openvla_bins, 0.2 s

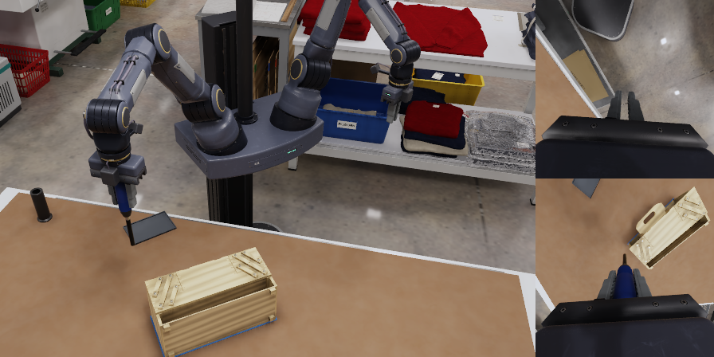R -327 49 1187, -2 78 62, 97 17 -19, 30. L 402 -196 1680, -3 79 61, 67 -44 59, 11. Base. Camera 1186, 2 -79 -62

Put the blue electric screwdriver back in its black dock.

128 128 128 128 128 128 1 128 128 128 128 128 128 26 128 128 128
